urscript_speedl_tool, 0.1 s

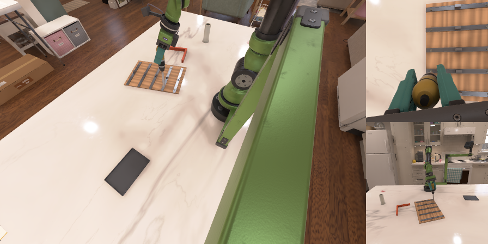R -106 351 522, -43 90 -5, 5 8 100, 33. Camera 530, 0 87 50, 100 0 0

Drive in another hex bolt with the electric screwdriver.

speedl(in_tool([-0.005, -0.034, -0.005, -0.17, -0.03, -0.08]), a=5)
rq_move(194)
